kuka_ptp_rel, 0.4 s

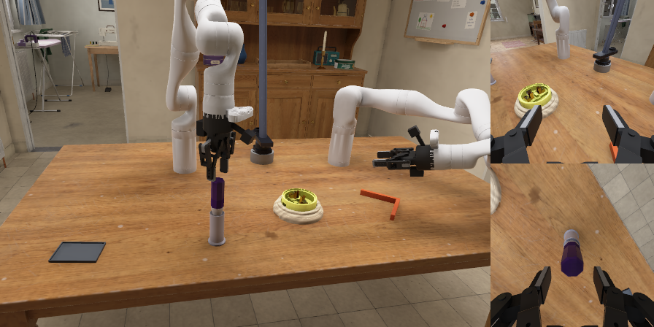R joints 12 29 6 85 -3 65 46, 554 -264 218, 2 0 -100, 78 -62 2, 55. L joints -41 86 -75 68 8 101 106, 456 256 185, -62 -74 -25, -77 64 0, 76. Camera 1357 -371 578, -90 20 -39, 20 98 4

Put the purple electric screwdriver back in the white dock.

R: PTP_REL {A1 -0.17, A2 -1.03, A3 -0.02, A4 -2.72, A5 0.19, A6 3.74, A7 -0.04}
